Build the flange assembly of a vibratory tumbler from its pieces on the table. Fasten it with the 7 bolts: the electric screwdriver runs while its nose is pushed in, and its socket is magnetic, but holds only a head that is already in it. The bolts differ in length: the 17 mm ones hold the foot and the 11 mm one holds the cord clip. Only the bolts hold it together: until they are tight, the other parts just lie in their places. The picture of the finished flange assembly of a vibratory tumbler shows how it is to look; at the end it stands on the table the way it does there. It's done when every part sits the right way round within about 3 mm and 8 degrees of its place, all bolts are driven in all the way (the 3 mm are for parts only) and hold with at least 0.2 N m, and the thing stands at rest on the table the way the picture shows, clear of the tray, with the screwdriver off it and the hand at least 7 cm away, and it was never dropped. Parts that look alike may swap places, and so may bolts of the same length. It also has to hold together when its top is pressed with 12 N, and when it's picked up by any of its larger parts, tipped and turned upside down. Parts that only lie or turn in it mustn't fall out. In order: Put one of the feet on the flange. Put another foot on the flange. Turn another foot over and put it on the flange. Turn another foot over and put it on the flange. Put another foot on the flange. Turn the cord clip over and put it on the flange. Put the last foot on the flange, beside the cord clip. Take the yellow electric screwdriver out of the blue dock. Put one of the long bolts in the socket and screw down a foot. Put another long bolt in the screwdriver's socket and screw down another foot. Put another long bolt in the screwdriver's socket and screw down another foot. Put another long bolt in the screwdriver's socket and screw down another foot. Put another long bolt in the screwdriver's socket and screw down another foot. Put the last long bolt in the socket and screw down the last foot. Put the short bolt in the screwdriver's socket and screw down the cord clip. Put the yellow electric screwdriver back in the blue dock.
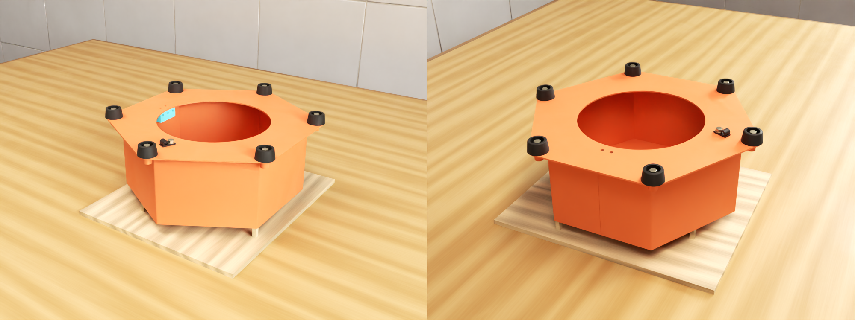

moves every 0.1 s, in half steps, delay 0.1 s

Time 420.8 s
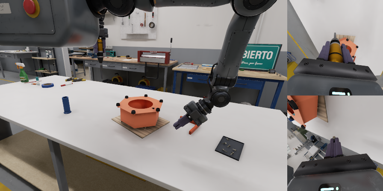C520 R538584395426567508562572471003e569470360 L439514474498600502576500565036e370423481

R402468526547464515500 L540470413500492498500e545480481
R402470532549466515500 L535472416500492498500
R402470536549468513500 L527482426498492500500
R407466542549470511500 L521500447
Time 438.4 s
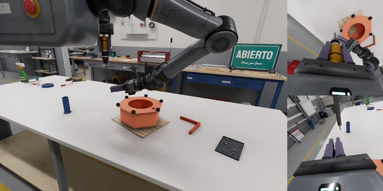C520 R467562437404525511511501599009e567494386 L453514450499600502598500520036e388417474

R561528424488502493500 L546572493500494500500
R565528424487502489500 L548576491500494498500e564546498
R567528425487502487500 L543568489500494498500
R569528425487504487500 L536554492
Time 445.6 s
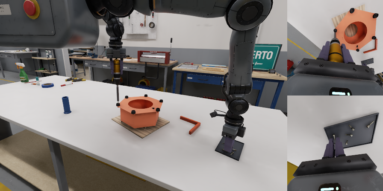C520 R600609386504600495568501573009e570478365 L466541450499600502597500526036e409435475

R500506502 L500504504
R500506500 L500502500
R500506500 L500500500
R502506500
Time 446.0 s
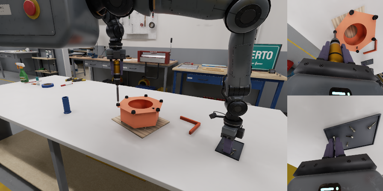C520 R600610386504600495568501573009e570480365 L466542451499600502597500526036e408436475

R502508502
hold
hold
R502500500500500500491
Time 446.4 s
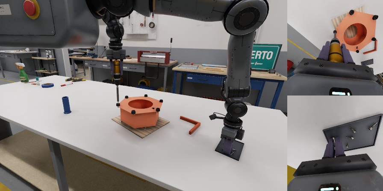C520 R600612386504600495568501573009e570481366 L466542451499600502597500526036e408436475

hold
R500500500
hold
hold
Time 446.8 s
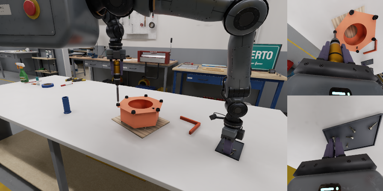C520 R600612386504600495568501573009e570481366 L466542451499600502597500526036e408436475

hold
hold
hold
hold
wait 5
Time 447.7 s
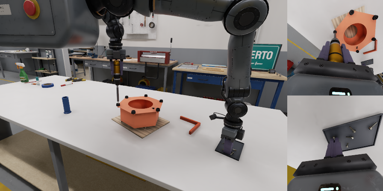C520 R600612386504600495568501573003e570481366 L466542451499600502597500526036e408436475

hold
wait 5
R500498500
R500486500
R500474500
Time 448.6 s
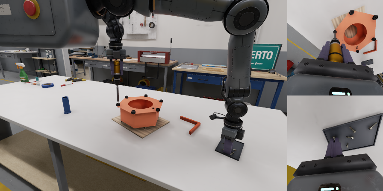C520 R600612386504600495568501573003e570481366 L466542451499600502597500526036e408436475

R500470500 L500500500
R498476500 L500502500
R500486500 L500504500
L500504500
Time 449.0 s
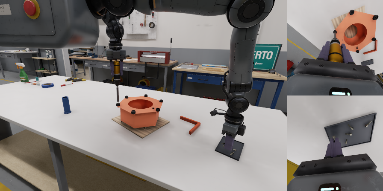C520 R600606386504600495568501573003e570476363 L466542451499600502597500526036e408436475

hold
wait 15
L500500500
L500496500
L498494500
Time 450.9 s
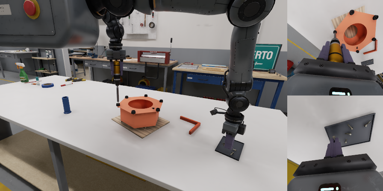C520 R600606386504600495568501573003e570476363 L466542451499600502597500526036e408436475

hold
L500496500
hold
L502500500
L500502500
